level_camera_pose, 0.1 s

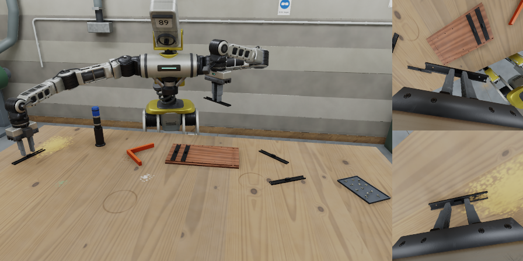R -729 593 1114, 0 100 0, 43 0 90, 32. L 91 369 1180, 0 100 0, -65 0 76, 17. Base. Camera 623, 0 40 91, 100 -1 0
R318648529500600500543500590032 L523592545500600500435500576017 B500500500

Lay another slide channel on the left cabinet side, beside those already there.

R318651529500600500543500590032 L523592545500600500435500576000
